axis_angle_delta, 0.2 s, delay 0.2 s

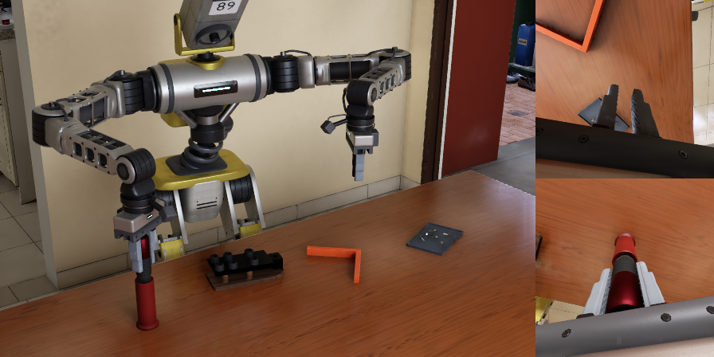R 528 -324 151, 0 0 -100, 63 -78 0, 32. L 371 270 181, 0 0 -100, -94 34 0, 18. Base. Camera 1903 -668 916, -84 38 -39, 41 91 0

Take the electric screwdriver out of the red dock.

right position: 0.0 0.0 1.8; rotation: 0.57 0.82 0.08 0.1; gripper: 2.2
left position: 0.4 1.1 -0.5; rotation: 0.00 0.00 1.00 6.4; gripper: 0.7
base: 0.0 0.0 0.0
